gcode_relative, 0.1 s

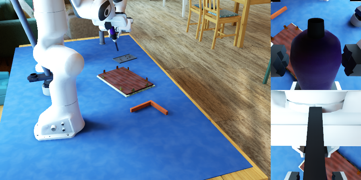R 390 123 287, 23 40 -88, 87 -50 0, 46. L 406 152 235, -35 -60 -73, -86 50 0, 32. Camera 60 -1442 758, 25 84 -49, 96 -29 -2

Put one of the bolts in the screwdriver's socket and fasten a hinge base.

T1 G91 G1 X0.3 Y0.5 Z-0.2
T2 G91 G1 X0.0 Y0.0 Z0.0 A0.0 B0.0 C0.0 S0.0
